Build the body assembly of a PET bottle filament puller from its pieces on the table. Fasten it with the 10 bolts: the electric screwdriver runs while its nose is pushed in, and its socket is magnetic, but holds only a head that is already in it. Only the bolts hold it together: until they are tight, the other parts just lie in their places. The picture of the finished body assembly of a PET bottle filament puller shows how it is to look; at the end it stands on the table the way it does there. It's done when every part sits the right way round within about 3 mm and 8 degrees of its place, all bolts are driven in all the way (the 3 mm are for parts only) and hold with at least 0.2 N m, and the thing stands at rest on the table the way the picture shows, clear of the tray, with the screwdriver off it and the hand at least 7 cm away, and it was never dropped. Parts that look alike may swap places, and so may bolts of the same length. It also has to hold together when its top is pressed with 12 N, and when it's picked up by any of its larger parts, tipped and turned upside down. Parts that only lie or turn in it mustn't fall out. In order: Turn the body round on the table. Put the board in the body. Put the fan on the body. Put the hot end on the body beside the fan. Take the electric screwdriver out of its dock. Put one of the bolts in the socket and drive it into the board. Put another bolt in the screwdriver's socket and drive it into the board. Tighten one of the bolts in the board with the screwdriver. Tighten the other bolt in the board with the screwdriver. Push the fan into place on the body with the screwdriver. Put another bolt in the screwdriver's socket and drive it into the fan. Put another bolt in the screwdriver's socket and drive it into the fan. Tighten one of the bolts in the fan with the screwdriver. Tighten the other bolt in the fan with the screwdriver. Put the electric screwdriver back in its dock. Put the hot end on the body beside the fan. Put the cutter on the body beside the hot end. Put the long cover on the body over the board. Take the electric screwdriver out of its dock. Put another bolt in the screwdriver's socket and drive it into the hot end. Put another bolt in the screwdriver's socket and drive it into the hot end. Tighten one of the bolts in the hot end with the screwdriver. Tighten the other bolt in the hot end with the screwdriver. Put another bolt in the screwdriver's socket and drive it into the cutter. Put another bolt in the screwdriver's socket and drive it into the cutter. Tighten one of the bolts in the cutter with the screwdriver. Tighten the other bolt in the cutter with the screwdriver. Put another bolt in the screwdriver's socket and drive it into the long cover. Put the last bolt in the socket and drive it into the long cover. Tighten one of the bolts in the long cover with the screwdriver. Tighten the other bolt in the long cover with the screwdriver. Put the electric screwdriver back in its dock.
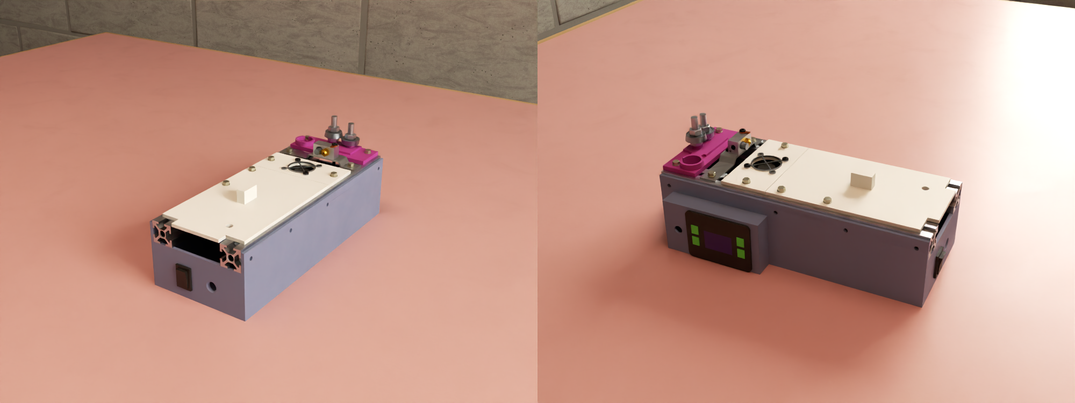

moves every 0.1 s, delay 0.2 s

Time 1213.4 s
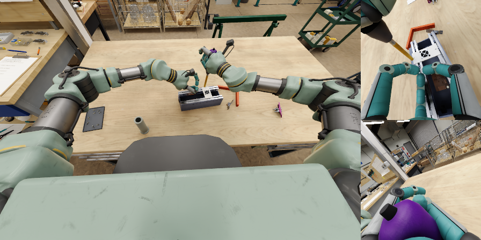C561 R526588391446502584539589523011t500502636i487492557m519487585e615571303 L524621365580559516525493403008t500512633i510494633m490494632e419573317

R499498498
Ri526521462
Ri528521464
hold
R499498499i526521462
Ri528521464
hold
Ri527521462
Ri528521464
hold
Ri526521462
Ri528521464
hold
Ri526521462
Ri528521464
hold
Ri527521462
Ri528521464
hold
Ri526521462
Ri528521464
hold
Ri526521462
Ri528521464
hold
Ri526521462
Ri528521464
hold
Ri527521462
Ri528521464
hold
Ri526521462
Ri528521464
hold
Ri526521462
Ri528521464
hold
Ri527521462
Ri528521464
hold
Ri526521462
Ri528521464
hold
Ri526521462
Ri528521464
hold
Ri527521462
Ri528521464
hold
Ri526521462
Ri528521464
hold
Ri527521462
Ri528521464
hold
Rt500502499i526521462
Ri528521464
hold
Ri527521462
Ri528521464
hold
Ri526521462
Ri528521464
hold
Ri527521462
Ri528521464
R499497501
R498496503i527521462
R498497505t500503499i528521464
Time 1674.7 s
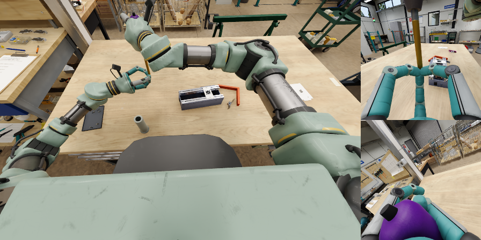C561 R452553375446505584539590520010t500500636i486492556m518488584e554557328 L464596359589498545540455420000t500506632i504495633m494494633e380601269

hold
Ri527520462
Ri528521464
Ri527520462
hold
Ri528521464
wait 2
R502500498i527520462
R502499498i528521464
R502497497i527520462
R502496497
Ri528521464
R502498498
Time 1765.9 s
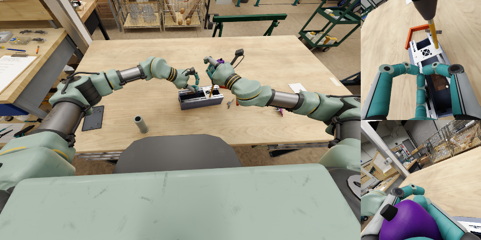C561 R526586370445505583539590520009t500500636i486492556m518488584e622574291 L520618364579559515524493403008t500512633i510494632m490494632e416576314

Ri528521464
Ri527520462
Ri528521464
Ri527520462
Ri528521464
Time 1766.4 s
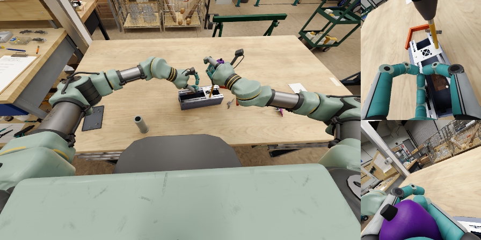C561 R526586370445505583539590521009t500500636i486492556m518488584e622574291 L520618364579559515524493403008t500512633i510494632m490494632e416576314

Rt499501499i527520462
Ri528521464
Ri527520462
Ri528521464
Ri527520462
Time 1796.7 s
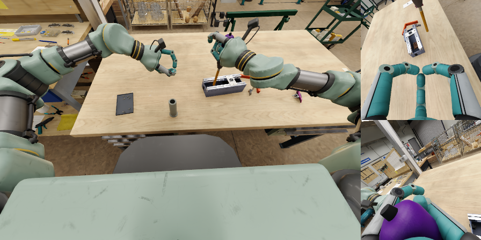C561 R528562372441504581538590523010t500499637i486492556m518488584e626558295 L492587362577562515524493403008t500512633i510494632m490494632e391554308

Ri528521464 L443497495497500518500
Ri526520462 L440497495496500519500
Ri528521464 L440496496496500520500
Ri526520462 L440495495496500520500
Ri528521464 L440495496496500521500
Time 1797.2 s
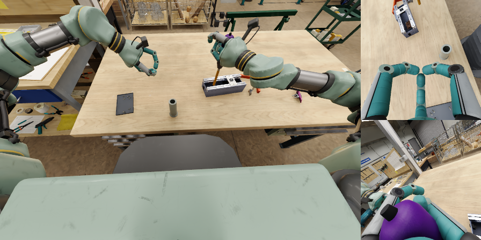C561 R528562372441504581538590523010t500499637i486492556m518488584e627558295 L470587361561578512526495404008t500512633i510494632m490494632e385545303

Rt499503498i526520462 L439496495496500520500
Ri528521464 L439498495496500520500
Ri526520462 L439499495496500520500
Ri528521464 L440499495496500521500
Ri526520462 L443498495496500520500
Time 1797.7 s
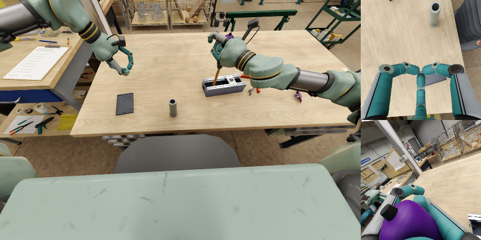C561 R528562372441504581538590523010t500500636i486492556m518488584e626558295 L442586359534594507527497404008t500512633i510494632m490494632e380533297

Ri528521464 L448498495496500518500
Ri526520462 L457498496497501515500
Ri528521464 L468499497498500511500
Rt499502499i526520462 L480499498499500507500
Ri528521464
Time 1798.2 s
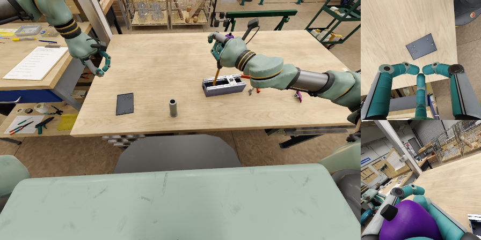C561 R527563371441504581538590524009t500500636i486492556m518488584e626559295 L413587356505600501528499404008t500512633i510494632m490494632e378526292

Ri526520462 L497499499500500502500
Ri528521464
Ri526520462
Ri528521464
Ri526520462
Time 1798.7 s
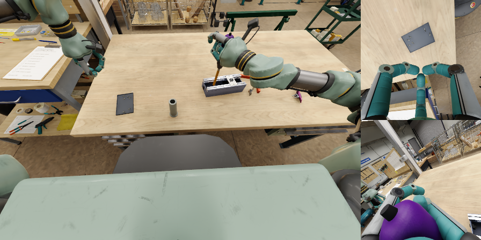C561 R527563371441504581538590524009t500500636i486492556m518488584e626559295 L409588355500600500528500404008t500512633i510494632m490494632e378525292

Ri528521464
Ri526520462
Ri528521464
Ri526520462
Ri528521464
Rt499501500i526520462
Ri528521464
Ri526520462
Ri528521464
Ri526520462
Ri528521464
Ri526520462
Rt499502499i528521464
Ri526520462
Ri528521464
Ri526520462
Rt499503499i528521464
Ri526520462
Ri528521464
R494498496499499499500i526520462
R486498493499496499500t499502498i528521464
R473498488498493498500i526520462
R464498484498491498500i528521464
R456499480498489498500i526520462
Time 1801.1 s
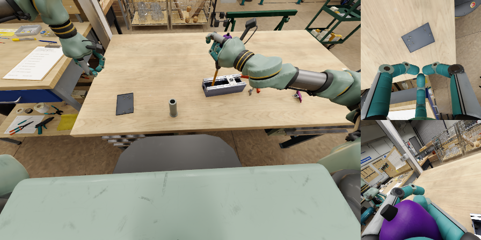C561 R525562371439504579538590524009t500500636i486492556m518488584e626558296 L411587357500600500528500404008t500512633i510494632m490494632e379524293

R452501478498488498500i528521464
R449501477498487499500i526520462
R447500477498486499500i528521464
R447499477499486500500i526520462
R447498477500486500500t499502500i528521464
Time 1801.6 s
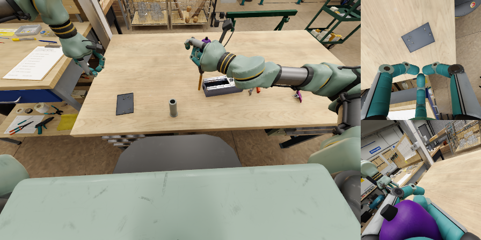C561 R502563361426507567534590528009t500500636i486492556m518488584e616558305 L409588355500600500528500404008t500512633i510494632m490494632e378525292

R449498477501487501500i526520462
R451498478501487502500i528521464
R461504481501490502500i526520462
R472511485500493501500i528521464
R485520490500496500500i526520462
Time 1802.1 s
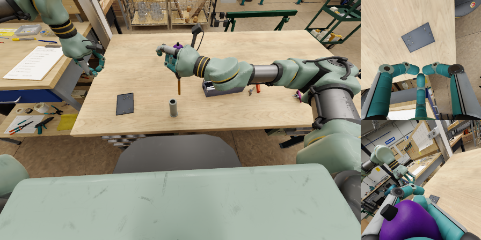C561 R478563350413505550526590536010t500499637i486492556m518488584e601560317 L409588355500600500528500404008t500512633i510494632m490494632e379525292

R494526495i528521464
R500530498500499500500i526520462
R501531499i528521464 L501498499
R501531499i526520462
R501531499i528521464
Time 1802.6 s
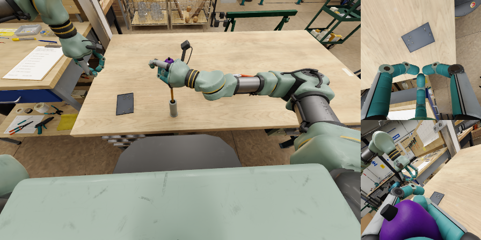C561 R473574347411504545523590537010t500499637i486492556m518488584e595570318 L410588355500600500528500404008t500512633i510494632m490494632e379525292

R501531500i526520462
R501531500500500499500i528521464
R501527500i526520462
R501522498i528521464
R501516498t499502498i526520462
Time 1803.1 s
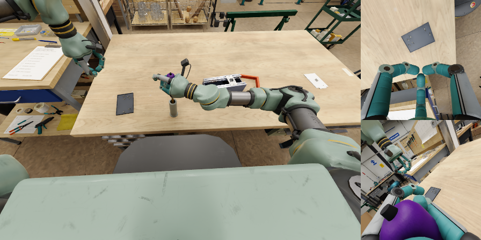C561 R473589348411504545523590537010t500499637i486492556m518488584e595583313 L409587355500600500528500404008t500512633i510494632m490494632e379525292

R501513498i528521464
R501508499i526520462
Ri528521464
Ri526520462
Ri528521464
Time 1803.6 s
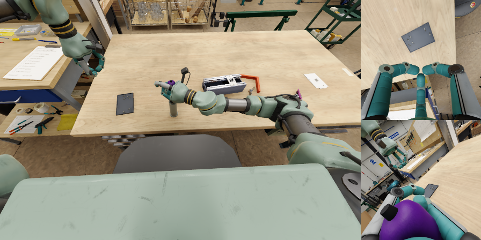C561 R473597348411504545523590537009t500500636i486492556m518488584e595591310 L409587356500600500528500404008t500512633i510494632m490494632e379525292

Ri526520462
Rt499502500i528521464
Ri526520462
Rt499502500i528521464
Rt499502499i526520462
Rt499502499i528521464
Ri526520462
R501499499i528521464
R501500499i526520462
R501501499i528521464
R501502499i526520462
R500502499i528521464
R500501499i526520462
R500501499i528521464
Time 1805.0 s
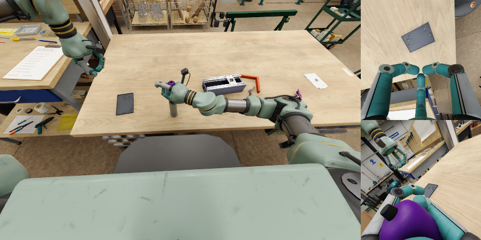C561 R473598348411504545523590537010t500499636i486492556m518488584e594592309 L409588356500600500528500404008t500512633i510494632m490494632e379525292

R501502499t499503499i526520462
R501502499i528521464
R501502499i526520462
R501502499i528521464
R501502499i526520462
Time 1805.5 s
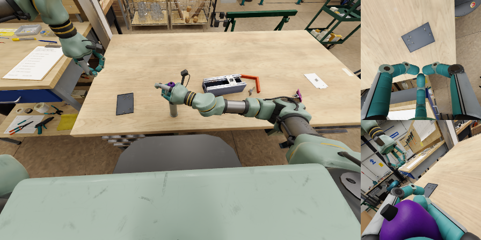C561 R473599348411504545523590537009t500500636i486492556m518488584e594593309 L409588355500600500528500404008t500512633i510494632m490494632e379525292

R501501500i528521464
R501501500i526520462
R501498499t499502499i528521464
Ri526520462
Ri528521464
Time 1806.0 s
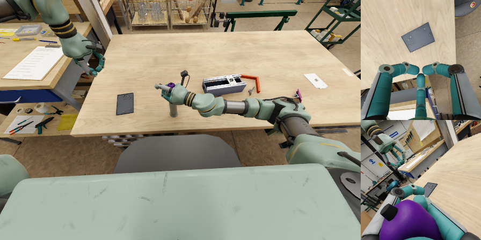C561 R473600348411504545523590537009t500500637i486492556m518488584e594593309 L409587356500600500528500404008t500512633i510494632m490494632e379525292

Ri526520462
Ri528521464
Ri526520462
Ri528521464
Ri526520462
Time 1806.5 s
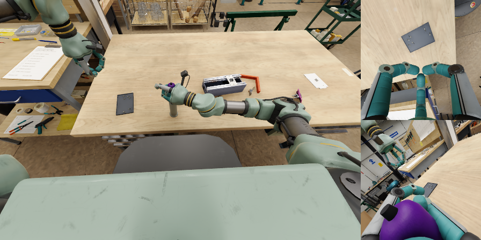C561 R473600348411504545523590537009t500500637i486492556m518488584e594593308 L409588356500600500528500404008t500512633i510494632m490494632e379525292

Ri528521464
Ri526520462
Ri528521464
Ri526520462
R501499500500500500500t500498501i509507469m488509441
Rt500484508i495498486m500502462
Rt500456515i485490530m510495505
Rt500441511i511504577m484510552
Rt500445504i566535594m430541566
Rt500461496i594554571m409554543
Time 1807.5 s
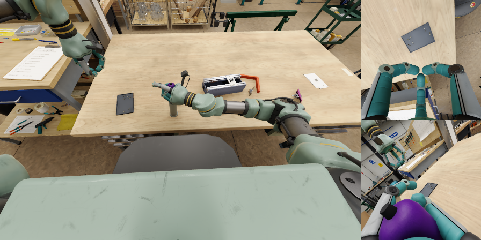C561 R472600348411504546523590537040t500471649i476485566m522484593e594593308 L409587356500600500528500404008t500512633i510494632m490494632e379525292

Rt500478495m423545510
Rt500488497i544529498m460525494
Rt500495498i520514493
hold
hold
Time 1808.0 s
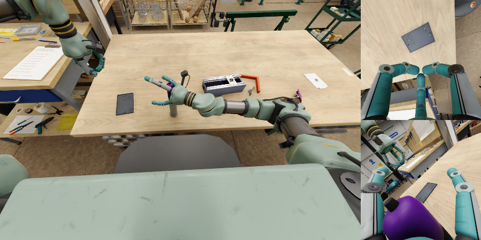C561 R473600348411504546523590537140t500419647i564536650m431540648e594593308 L409588356500600500528500404008t500512633i510494632m490494632e379525292

hold
hold
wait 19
R506498497501500501500
R512498493
R520498490
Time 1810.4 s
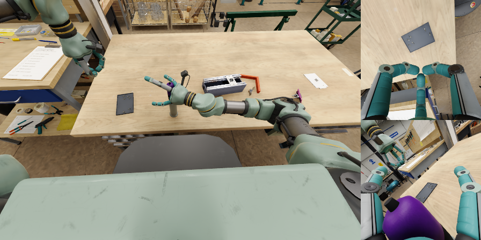C561 R473600348411504545523590537142t500418646i571541646m429541647e594593308 L409587356500600500528500404008t500512633i510494632m490494632e379525292

R524497487
R532497484
R539496480
R546496477
R550497475
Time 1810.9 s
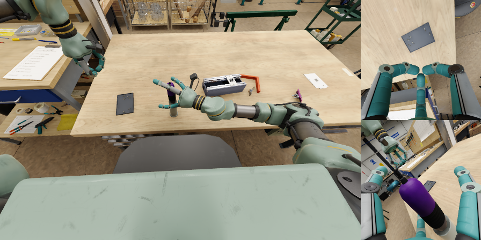C561 R485599342411503546523590538142t500418646i571541646m429541647e606592300 L409588356500600500528500404008t500512633i510494632m490494632e379525292

R551497487500502499500
R548495506500506497500
R544492524500509496500
R541490534500511496500
R540488537500513496500
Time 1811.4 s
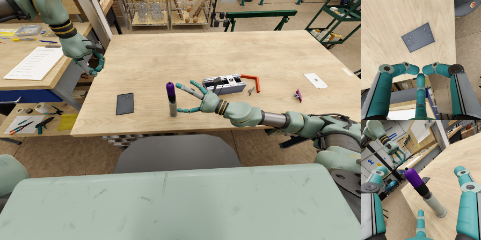C561 R506597340414505550527589536142t500418646i571541646m429541647e622587288 L411587357500600500528500404008t500512633i510494632m490494632e379525294

R540486536501513497500
R542483535501514497500
R543481533501514498500
R544478532502514499500
R545477531502513500500
